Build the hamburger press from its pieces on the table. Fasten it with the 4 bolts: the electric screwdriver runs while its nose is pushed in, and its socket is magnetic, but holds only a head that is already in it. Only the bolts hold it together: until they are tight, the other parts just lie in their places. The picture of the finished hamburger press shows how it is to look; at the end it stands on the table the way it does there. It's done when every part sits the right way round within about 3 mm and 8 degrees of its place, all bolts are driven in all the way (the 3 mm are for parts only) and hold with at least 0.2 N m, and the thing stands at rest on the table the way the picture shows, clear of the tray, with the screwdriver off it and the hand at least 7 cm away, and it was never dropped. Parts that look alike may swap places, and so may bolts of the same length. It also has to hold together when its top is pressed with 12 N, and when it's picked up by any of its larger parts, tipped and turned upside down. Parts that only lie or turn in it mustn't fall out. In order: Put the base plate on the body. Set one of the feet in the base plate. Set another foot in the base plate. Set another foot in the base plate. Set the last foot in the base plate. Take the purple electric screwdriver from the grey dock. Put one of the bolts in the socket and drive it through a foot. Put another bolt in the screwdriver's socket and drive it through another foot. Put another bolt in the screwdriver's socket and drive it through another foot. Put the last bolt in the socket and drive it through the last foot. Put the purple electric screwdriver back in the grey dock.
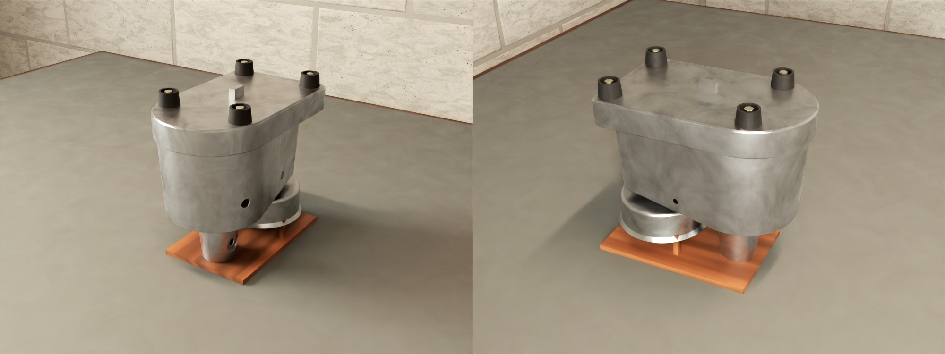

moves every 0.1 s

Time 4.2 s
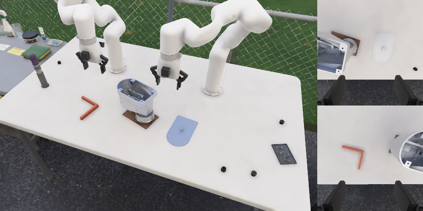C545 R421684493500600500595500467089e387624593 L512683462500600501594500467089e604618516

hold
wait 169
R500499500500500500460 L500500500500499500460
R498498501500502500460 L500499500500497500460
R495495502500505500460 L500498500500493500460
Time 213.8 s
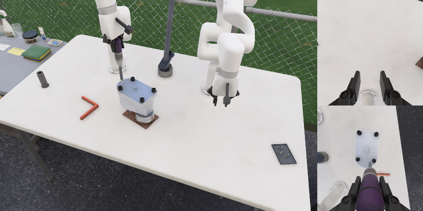C545 R455649488514599491447500415037e428612595 L574694445499600496400499506040e586614552

L550515486505478500500
L549516487504478500500
L549517488505478500500
L549517489505478501500
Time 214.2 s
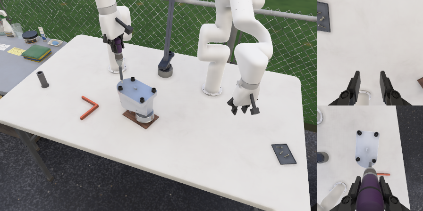C545 R455649488514599491447500415037e428612595 L595700440499600504404500473040e585612540

L548519490504478502500
L549520490504477502500
L549522489504477502500
L547522488504477502500
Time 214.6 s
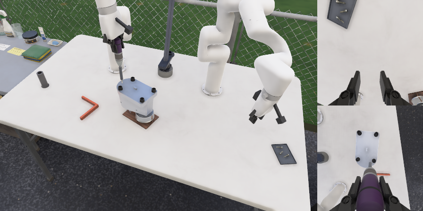C545 R455649488514599491447500415037e428612595 L615709436493599509417500444040e587613526

L546525488503477503500
L544527489503477503500
L541528491503477504500
L540529492503476504500
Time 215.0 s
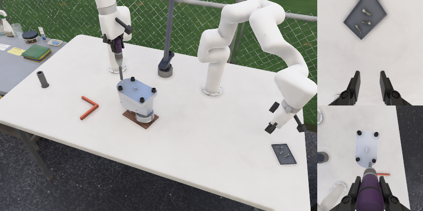C545 R455649488514599491447500415037e428612595 L633719431485598511440500420040e592618509

L537529493502477504500
L530529493501480504500
L522530494501482504500
L516528495500484503500
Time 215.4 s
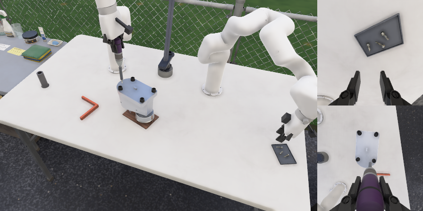C545 R455649488514599491447500415037e428612595 L646732428476597509467500406040e599626497

L510524495500487502500
L507521497500490501500
L504514499500494501500
L501509501500496501500
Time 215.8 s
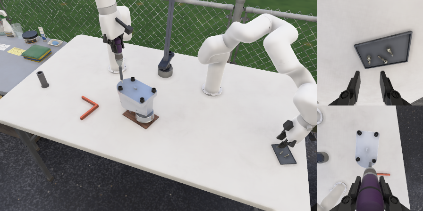C545 R455649488514599491447500415037e428612595 L649740427473596505482500402040e602631492

L501504501
hold
hold
hold
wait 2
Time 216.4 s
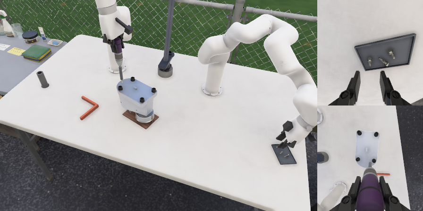C545 R455649488514599491447500415037e428612595 L649741427472596505483500401040e602631492

hold
hold
hold
hold
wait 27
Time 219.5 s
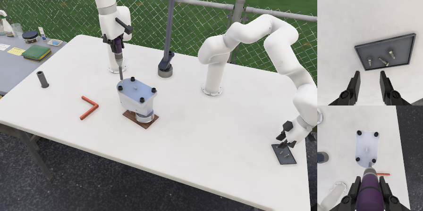C545 R455649488514599491447500415037e428612595 L649741427472596505483500401040e602631492

hold
hold
hold
hold
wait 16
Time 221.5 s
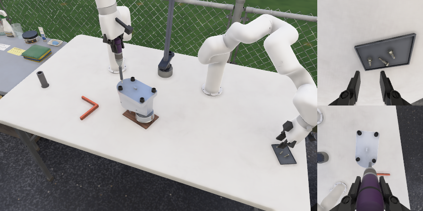C545 R455649488514599491447500415037e428612595 L649741427472596505483500401040e602631492

hold
R500499499
R499500498
R498500497
R498500496
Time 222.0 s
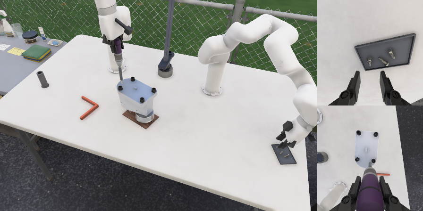C545 R454649487514599491447500415037e428612594 L649741427472596505483500401040e602631492

R498500495
R498501495
R497501496
R497500496
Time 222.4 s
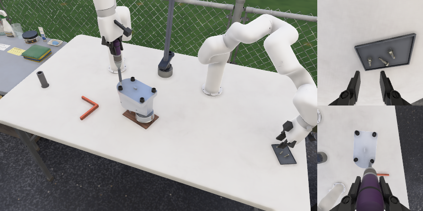C545 R454650485514599491447500415037e428612593 L649741427472596505483500401040e602631492

R497500495
R497500495
R498500496
R498500497
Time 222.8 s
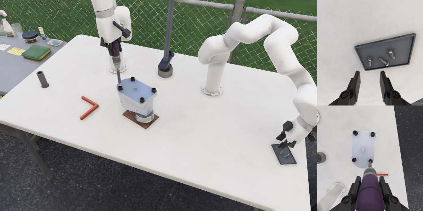C545 R453650483514599491447500415037e428612591 L649741427472596505483500401040e602631492

R499502498
R499502499
R500501500
R500501500
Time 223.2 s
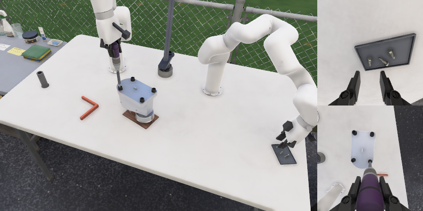C545 R452651482514599491447500415037e428612591 L649741427472596505483500401040e602631492

hold
R500501501
R500501500
R500502500
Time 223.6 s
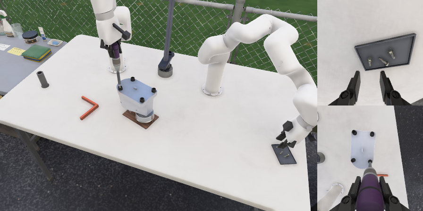C545 R452652482514599491447500415037e428612591 L649741427472596505483500401040e602631492

R500502500
R501502500
R500503500
R500499500
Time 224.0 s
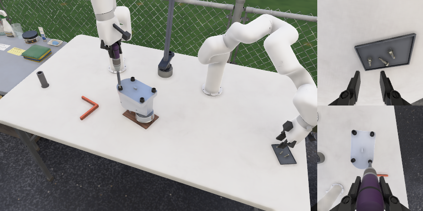C545 R452653483514599491447500415037e428612591 L649741427472596505483500401040e602631492

hold
hold
hold
hold
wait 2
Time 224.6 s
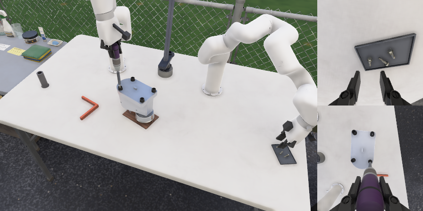C545 R452652483514599491447500415037e428612591 L649741427472596505483500401040e602631492

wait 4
R500500500
hold
R500501500
R500502500
R500503500
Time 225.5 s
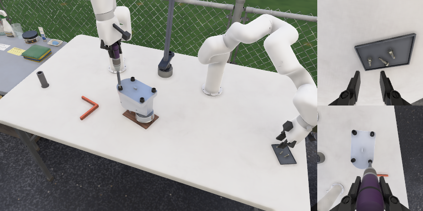C545 R452653483514599491447500415037e428612591 L649741427472596505483500401040e602631492

R500499500
hold
hold
hold
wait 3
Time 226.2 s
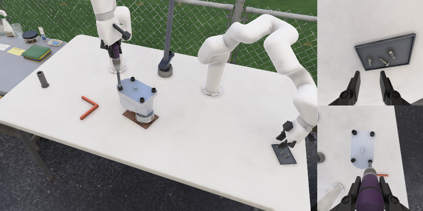C545 R452652483514599491447500415037e428612591 L649741427472596505483500401040e602631492

hold
hold
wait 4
R499498500
hold
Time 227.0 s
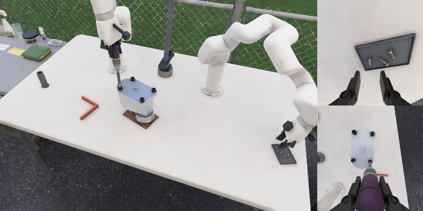C545 R452652483514599491447500415037e428612591 L649741427472596505483500401040e602631492

R500497500
hold
hold
hold
R500499499
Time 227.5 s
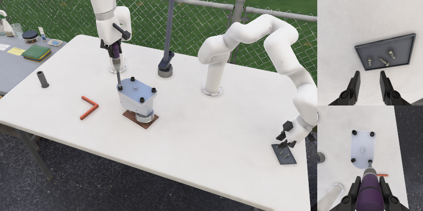C545 R452652483514599491447500415037e428612591 L649741427472596505483500401040e602631492

R500500499
R500501499
R500502500
R500502500
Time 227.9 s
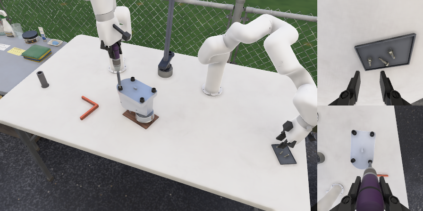C545 R452653482514599491447500415037e428612591 L649741427472596505483500401040e602631492

R500502500
R500501500
R500501500
R500501501
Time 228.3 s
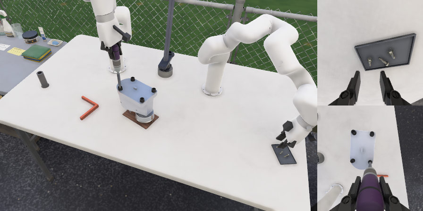C545 R452654482514599491447500415037e428612591 L649741427472596505483500401040e602631492

R500502501
R500502500
R500502500
R500501500
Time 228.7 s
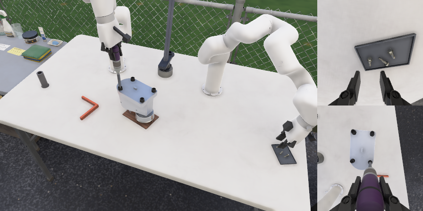C545 R452656482514599491447500415037e428612592 L649741427472596505483500401040e602631492

R500502500
R500501500
R500502500
R500501500
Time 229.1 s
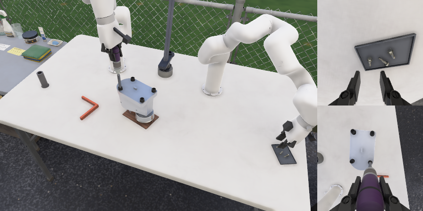C545 R453656482514599491447500415037e428612592 L649741427472596505483500401040e602631492

R500501500
R500501500
hold
hold
R500499500
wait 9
R500500500
R500502500
R500504500
R500505500
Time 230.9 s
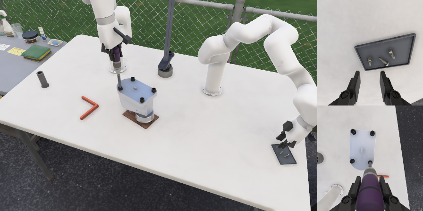C545 R453657482514599491447500415037e428612592 L649741427472596505483500401040e602631492

hold
R500504500
R500505500
hold
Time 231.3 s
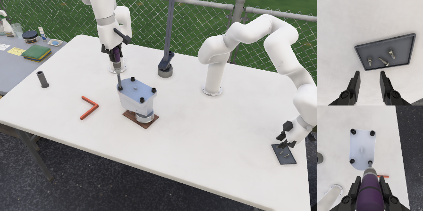C545 R453657482514599491447500415037e428612592 L649741427472596505483500401040e602631492

hold
R500505500
hold
hold
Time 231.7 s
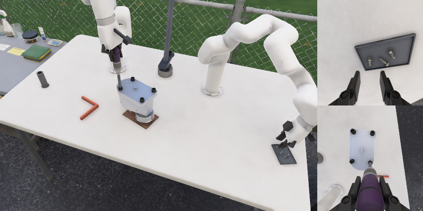C545 R453657482514599491447500415037e428612592 L649741427472596505483500401040e602631492

R500505500
hold
hold
R500505500
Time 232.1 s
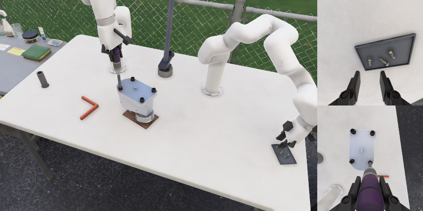C545 R453658482514599491447500415037e428612592 L649741427472596505483500401040e602631492

hold
hold
R500505500
hold
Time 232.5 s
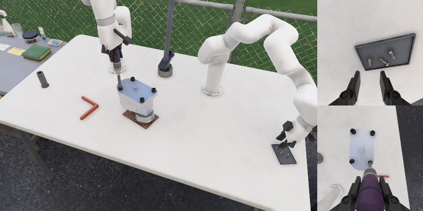C545 R453658482514599491447500415037e428612592 L649741427472596505483500401040e602631492

R500505500
R500505500
hold
R500505500
